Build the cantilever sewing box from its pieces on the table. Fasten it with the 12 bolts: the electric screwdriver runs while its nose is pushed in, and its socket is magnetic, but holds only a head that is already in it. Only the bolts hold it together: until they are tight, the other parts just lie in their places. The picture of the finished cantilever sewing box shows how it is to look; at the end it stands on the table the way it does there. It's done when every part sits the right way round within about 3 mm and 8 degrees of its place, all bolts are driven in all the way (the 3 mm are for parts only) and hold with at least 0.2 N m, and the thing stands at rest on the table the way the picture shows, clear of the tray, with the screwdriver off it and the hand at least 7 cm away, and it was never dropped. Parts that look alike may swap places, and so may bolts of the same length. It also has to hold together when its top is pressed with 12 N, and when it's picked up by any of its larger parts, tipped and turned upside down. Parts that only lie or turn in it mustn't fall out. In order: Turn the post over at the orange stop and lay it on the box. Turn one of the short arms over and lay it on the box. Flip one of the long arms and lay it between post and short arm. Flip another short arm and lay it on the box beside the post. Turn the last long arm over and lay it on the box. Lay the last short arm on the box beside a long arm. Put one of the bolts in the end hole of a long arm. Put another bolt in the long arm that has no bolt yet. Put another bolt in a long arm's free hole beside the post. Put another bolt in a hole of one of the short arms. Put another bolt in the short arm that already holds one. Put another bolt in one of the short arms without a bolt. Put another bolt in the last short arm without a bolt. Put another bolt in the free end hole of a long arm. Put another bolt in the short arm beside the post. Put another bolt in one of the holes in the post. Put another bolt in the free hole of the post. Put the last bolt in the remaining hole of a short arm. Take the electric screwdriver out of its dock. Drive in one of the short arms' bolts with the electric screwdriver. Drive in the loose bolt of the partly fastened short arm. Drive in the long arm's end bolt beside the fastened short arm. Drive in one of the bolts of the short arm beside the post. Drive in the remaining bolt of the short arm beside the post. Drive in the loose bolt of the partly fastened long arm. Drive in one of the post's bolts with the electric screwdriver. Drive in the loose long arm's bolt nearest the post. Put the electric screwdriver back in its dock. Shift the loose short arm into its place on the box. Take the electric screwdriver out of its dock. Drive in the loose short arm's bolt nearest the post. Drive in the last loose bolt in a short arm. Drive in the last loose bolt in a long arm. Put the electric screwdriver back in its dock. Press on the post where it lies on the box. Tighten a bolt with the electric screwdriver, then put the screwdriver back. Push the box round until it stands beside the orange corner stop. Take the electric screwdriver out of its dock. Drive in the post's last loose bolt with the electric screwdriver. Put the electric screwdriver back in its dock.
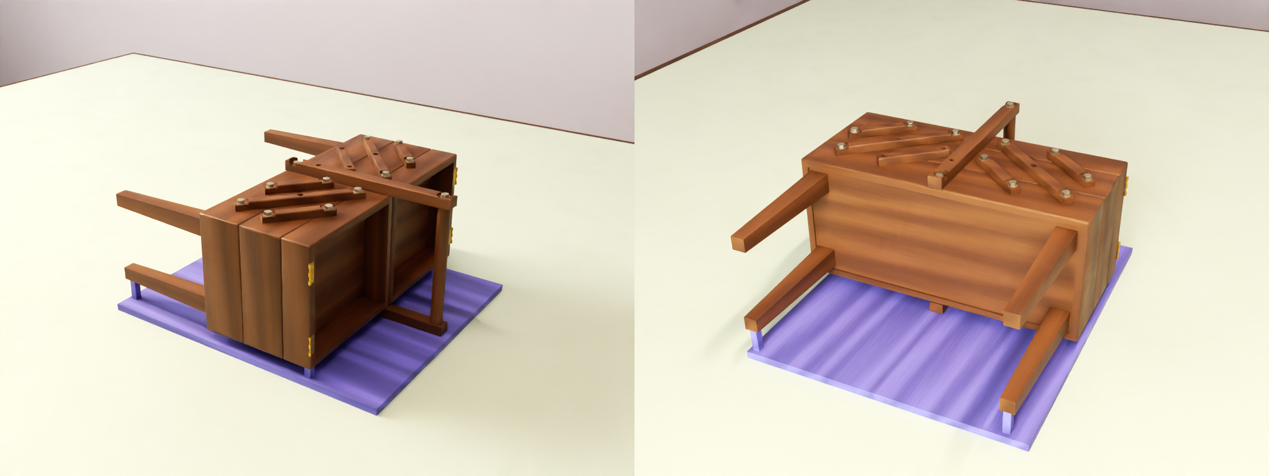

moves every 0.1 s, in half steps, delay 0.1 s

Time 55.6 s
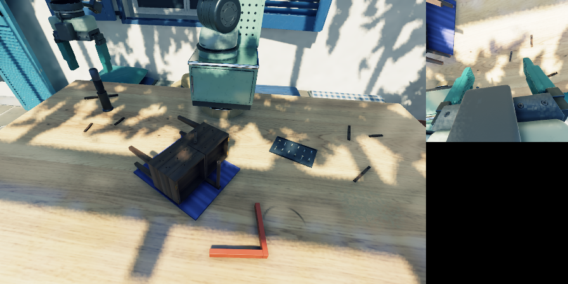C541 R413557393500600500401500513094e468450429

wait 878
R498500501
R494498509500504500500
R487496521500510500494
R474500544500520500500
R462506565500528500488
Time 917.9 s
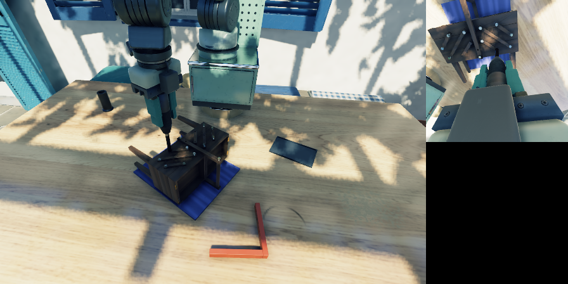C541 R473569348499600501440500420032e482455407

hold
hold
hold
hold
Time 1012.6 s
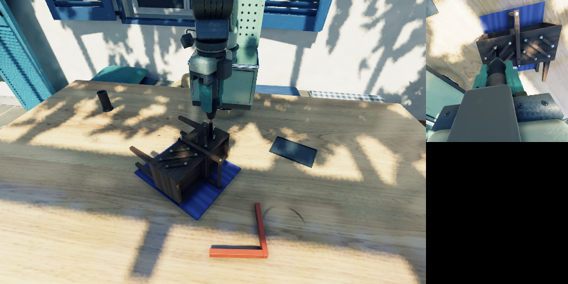C541 R501569363501600499440500420032e495447415

hold
R503498501
hold
hold
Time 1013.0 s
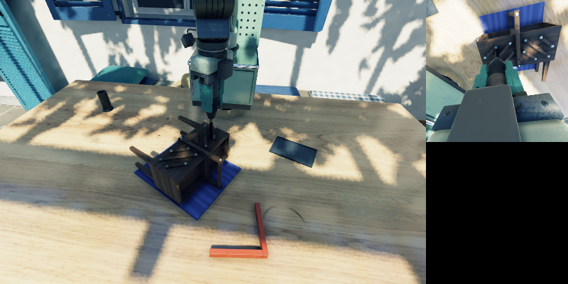C541 R501568363500600499440499420032e496447415

hold
hold
hold
hold
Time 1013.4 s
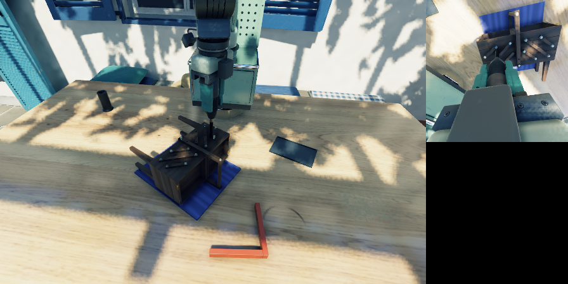C541 R501568363500600499440499420032e496447415

hold
hold
hold
hold
hold
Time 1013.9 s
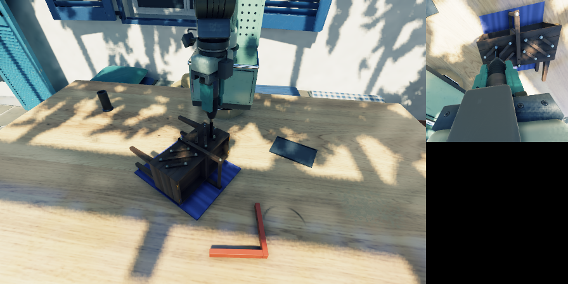C541 R501568363500600499440499420032e496447415

hold
hold
hold
hold
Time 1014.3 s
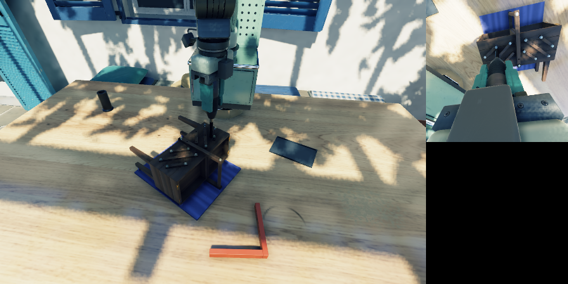C541 R501568363500600499440499420032e496447415

hold
hold
hold
hold
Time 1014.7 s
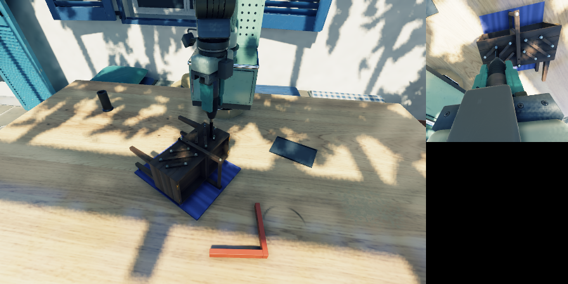C541 R501568363500600499440499420032e496447415

hold
hold
hold
hold
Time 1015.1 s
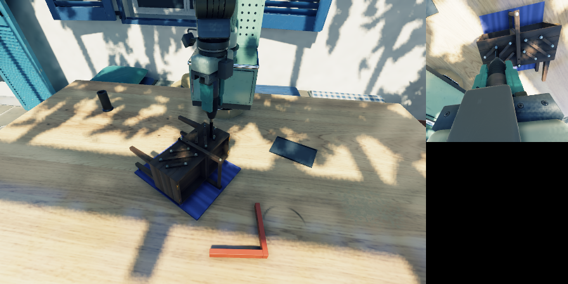C541 R501568363500600499440499420032e496447415

hold
hold
hold
hold
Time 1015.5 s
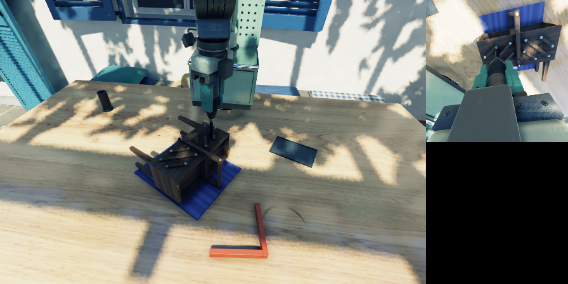C541 R501568363500600499440499420032e496447415

hold
R500500500
hold
hold
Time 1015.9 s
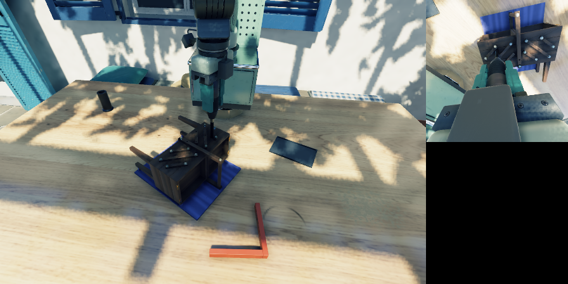C541 R501568363501600499440500420032e496447415

hold
hold
hold
hold
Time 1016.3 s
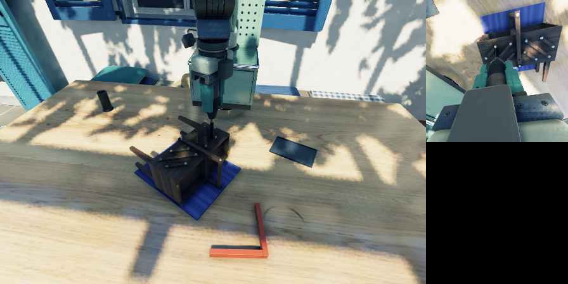C541 R501568363501600499440500420032e496447415

hold
hold
hold
hold
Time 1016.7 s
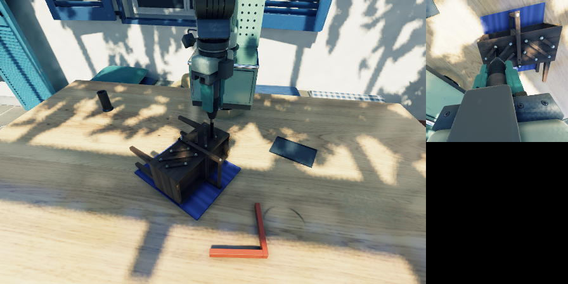C541 R501568363501600499440500420032e496447415

hold
hold
hold
hold
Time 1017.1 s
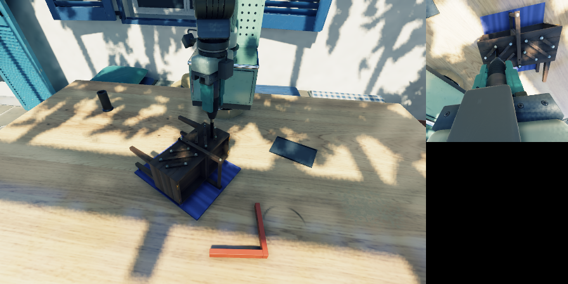C541 R501568363501600499440500420032e496447415

hold
hold
hold
hold
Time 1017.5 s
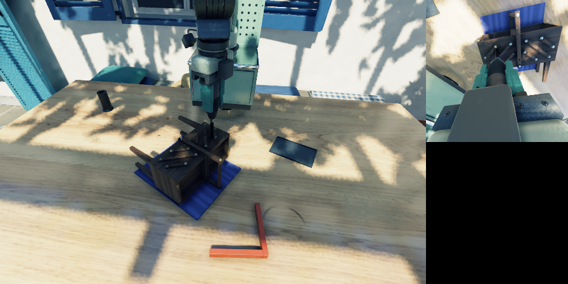C541 R501568363501600499440500420032e496447415

hold
hold
hold
hold
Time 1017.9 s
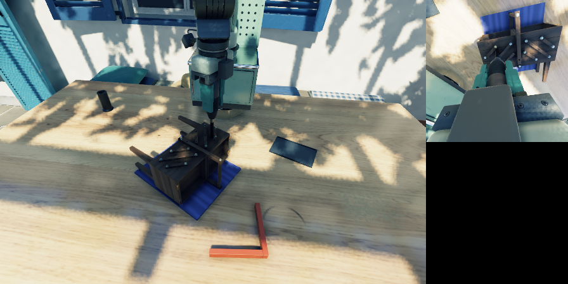C541 R501568363501600499440500420032e496447415

hold
hold
hold
hold
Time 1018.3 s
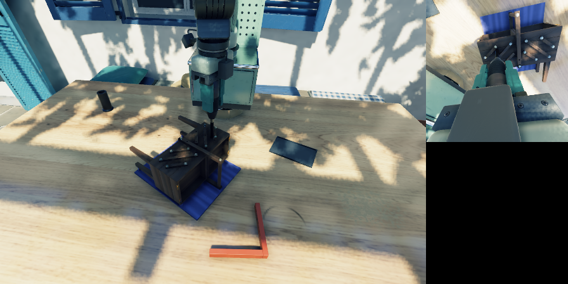C541 R501568363501600499440500420032e496447415

hold
hold
hold
hold
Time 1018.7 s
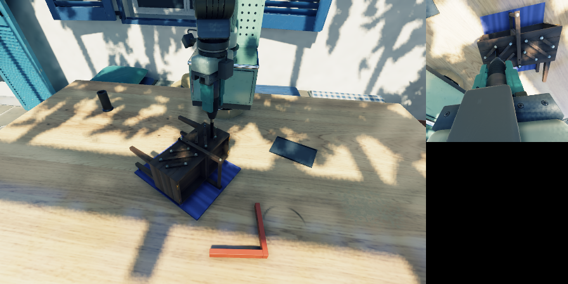C541 R501568363501600499440500420032e496447415

hold
hold
hold
hold
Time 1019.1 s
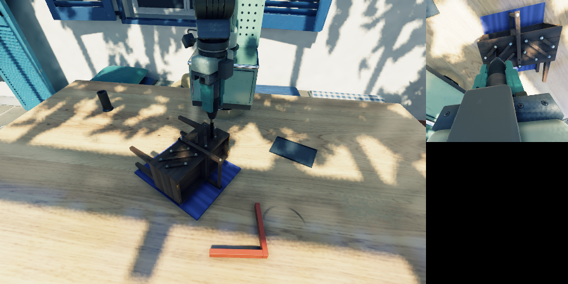C541 R501568363501600499440500420032e496447415

hold
hold
hold
hold
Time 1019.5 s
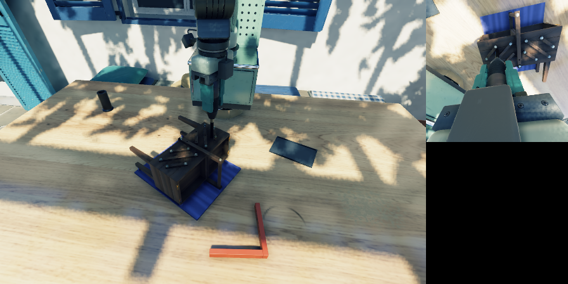C541 R501568363501600499440500420032e496447415

hold
hold
hold
hold
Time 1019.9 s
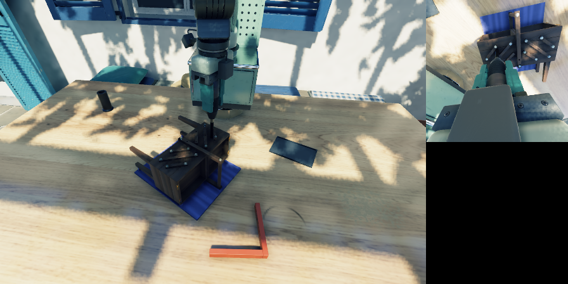C541 R501568363501600499440500420032e496447415

hold
hold
hold
hold
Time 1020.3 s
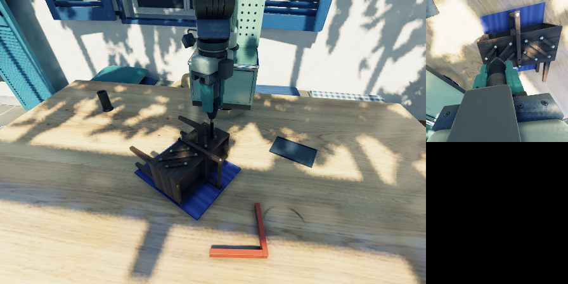C541 R501568363501600499440500420032e496447415

hold
hold
hold
hold
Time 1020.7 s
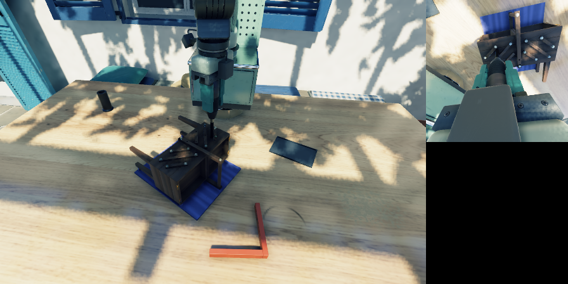C541 R501568363501600499440500420032e496447415

hold
hold
hold
hold
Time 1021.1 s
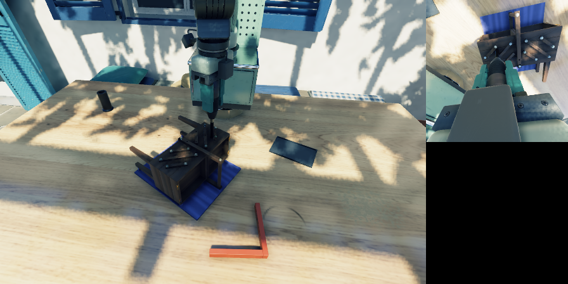C541 R501568363501600499440500420032e496447415

hold
hold
hold
hold
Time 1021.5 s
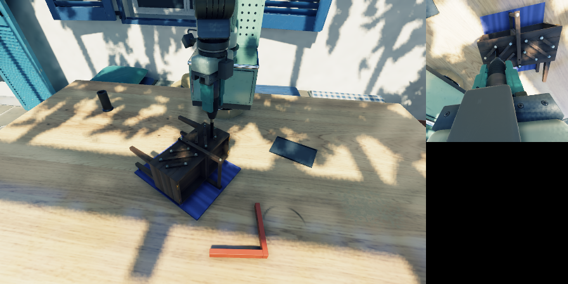C541 R501568363501600499440500420032e496447415

hold
hold
hold
hold
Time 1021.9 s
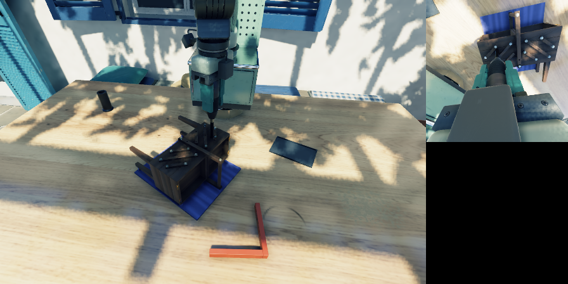C541 R501568363501600499440500420032e496447415

hold
hold
hold
hold
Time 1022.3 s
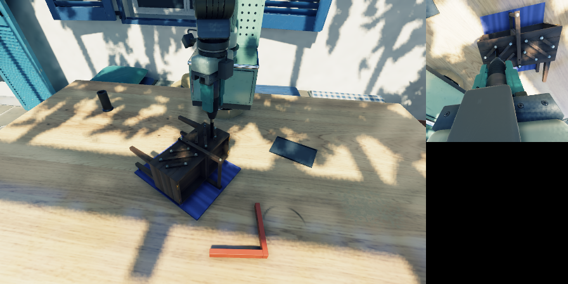C541 R501568363501600499440500420032e496447415

hold
hold
hold
hold
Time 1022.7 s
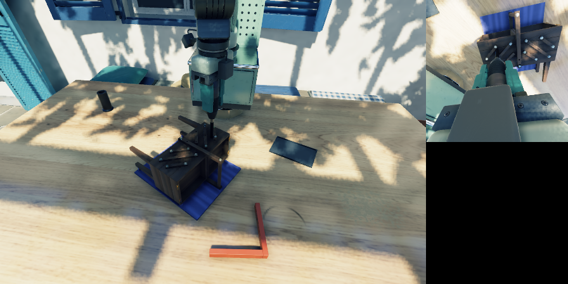C541 R501568363501600499440500420032e496447415

hold
hold
hold
hold
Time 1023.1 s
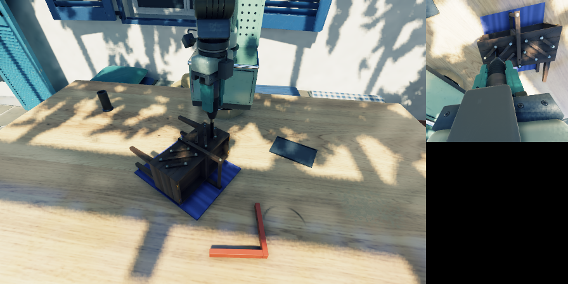C541 R501568363501600499440500420032e496447415

hold
hold
hold
hold
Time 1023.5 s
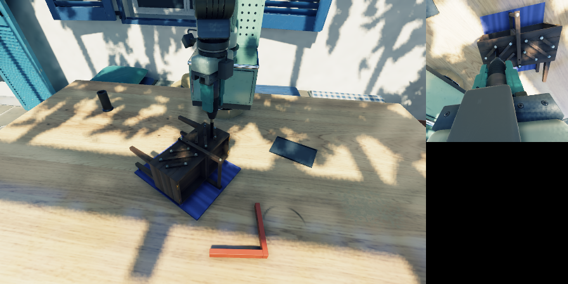C541 R501568363501600499440500420032e496447415

hold
hold
hold
hold
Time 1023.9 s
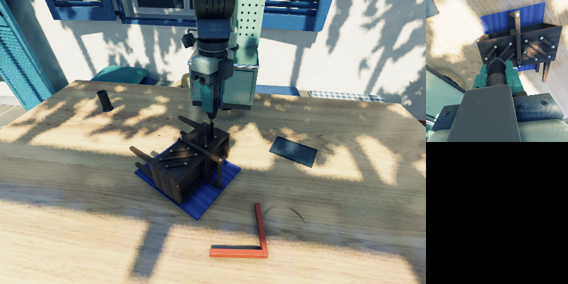C541 R501568363501600499440500420032e496447415

hold
hold
hold
hold
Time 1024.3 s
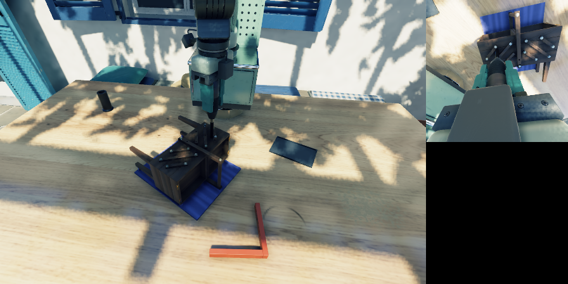C541 R501568363501600499440500420032e496447415

hold
hold
hold
hold
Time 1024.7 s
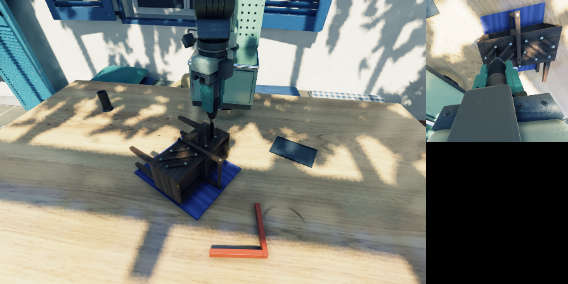C541 R501568363501600499440500420032e496447415

hold
hold
hold
hold
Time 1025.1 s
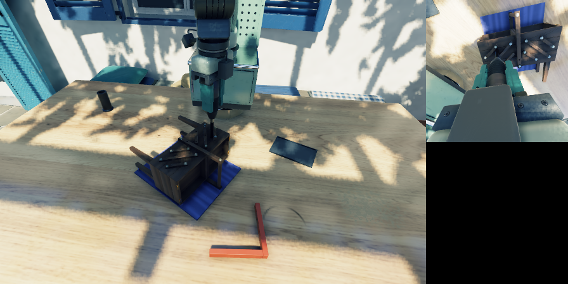C541 R501568363501600499440500420032e496447415

hold
hold
hold
hold
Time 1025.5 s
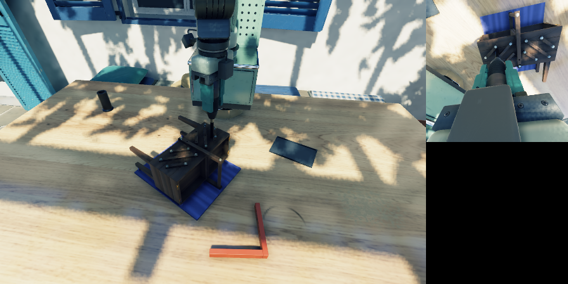C541 R501568363501600499440500420032e496447415

hold
R497498499
hold
R497498499
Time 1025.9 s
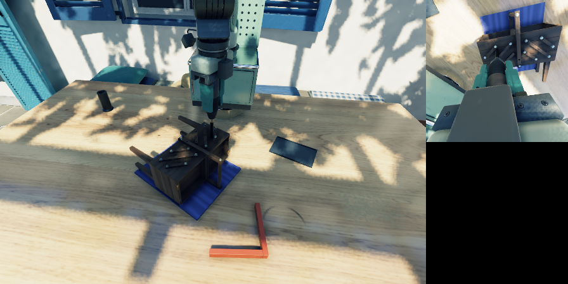C541 R501568363501600499440500420032e496447415

R498498501
R497498499
R497498499
R497498499
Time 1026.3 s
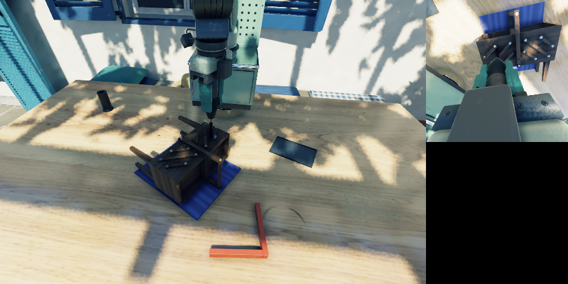C541 R501568363501600499440500420032e495447415

hold
R497498499
hold
hold
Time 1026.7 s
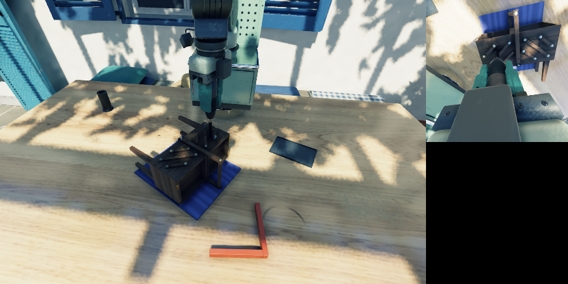C541 R500568363501600499440500420032e495447415

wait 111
R500492500
R500486500
R500480500
R499480503
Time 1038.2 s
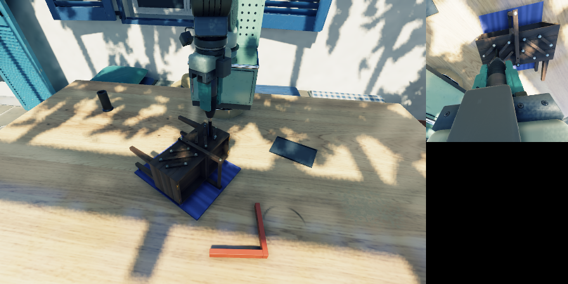C541 R500567363501600499440500420032e495447416

R500480510
R502484521
R504488534
R508494540
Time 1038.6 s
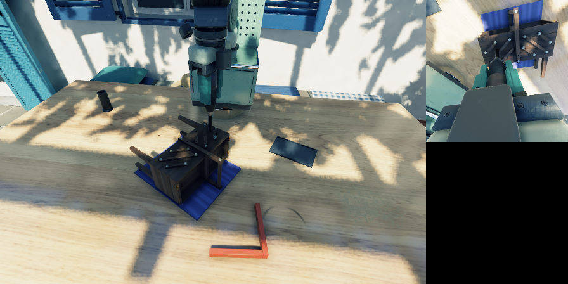C541 R500563365501600499440500420032e496445420

R514498539
R520500525
R528502513
R529504504
